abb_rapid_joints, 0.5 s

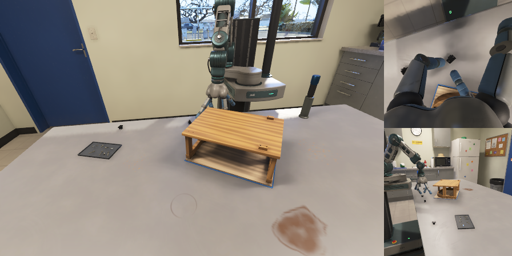R joints 131 -111 24 120 0 36 -50, 266 -239 57, -1 0 -100, 87 50 0, 24, tips 0 -22 157, 122 0 139, 0 21 156, -122 0 140. Torso joints 555. Base. Camera 1072 -433 448, -86 7 -51, 10 99 -4
MoveAbsJ [131.0,-111.1,24.3,120.1,-0.1,36.0,-49.6], vmax, fine, tool0;
g_MoveTo 23.8;
Set_thumb [0.0,-21.9,157.2];
Set_index [122.3,0.0,139.4];
Set_middle [0.0,20.9,156.2];
Set_ring [-122.4,0.0,139.6];
Set_torso [554.5];
Set_base [0.0,0.0,0.0];

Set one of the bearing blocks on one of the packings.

MoveAbsJ [130.8,-111.1,26.0,120.7,0.0,33.1,-49.9], vmax, fine, tool0;
g_MoveTo 27.7;
Set_thumb [0.0,-23.3,157.8];
Set_index [123.8,0.0,137.9];
Set_middle [0.0,23.6,157.4];
Set_ring [-124.6,0.0,138.4];
Set_base [-0.2,0.0,0.0];
